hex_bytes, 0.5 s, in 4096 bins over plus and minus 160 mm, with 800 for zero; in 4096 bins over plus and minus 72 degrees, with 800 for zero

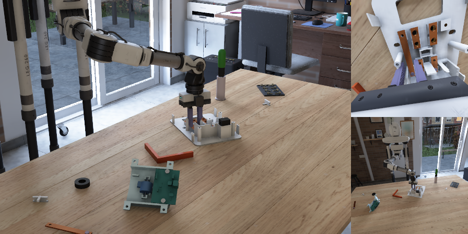R 74 736 1769, 2 100 -5, 92 0 39, 24. Base. Camera 779, 0 37 93, 100 0 0

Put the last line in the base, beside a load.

7F780475D800800800C7C800800800
